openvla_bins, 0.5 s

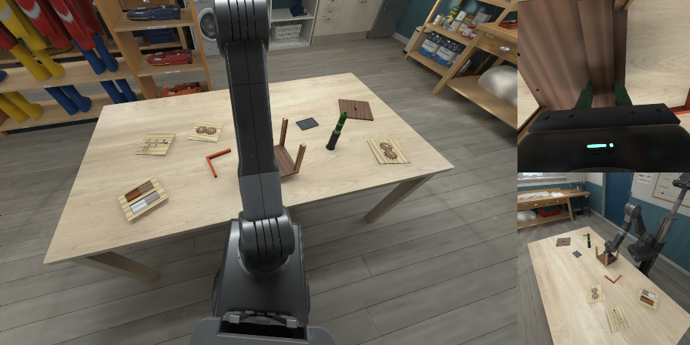R 3 -72 900, -1 60 80, -94 26 -20, 37. Base. Camera 743, 0 -59 -81

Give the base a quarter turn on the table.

123 146 115 129 86 70 49 128 128 128
